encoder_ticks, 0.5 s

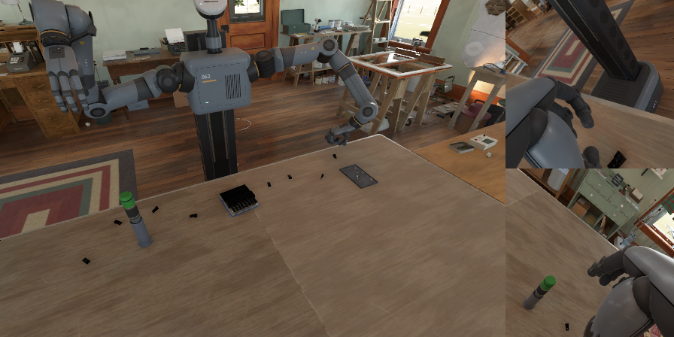R joints 4 75 55 119 88 -114 19, 375 -475 467, 0 0 -100, 100 0 0, 96, tips 17 -13 122, 29 106 123, 6 107 125, -18 107 121. L joints 74 96 -122 78 -36 79 26, 365 485 68, 0 -1 -100, 53 85 0, 11, tips 17 -27 108, 26 -65 109, 6 -44 75, -13 -40 67. Torso joints 620. Base. Camera 1181 -288 722, -74 30 -60, 38 92 -2
2089,2906,2677,3406,3054,747,2269,96,17,-13,122,29,106,123,6,107,125,-18,107,121,2894,3140,662,2930,1642,2948,2347,11,17,-27,108,26,-65,109,6,-44,75,-13,-40,67,620,0,0,2048

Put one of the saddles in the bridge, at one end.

2089,2906,2678,3406,3054,746,2269,96,17,-13,122,29,106,124,6,107,125,-18,107,121,2910,3089,677,2919,1512,3004,2220,11,18,-27,108,26,-65,109,6,-44,75,-13,-40,67,620,0,0,2048
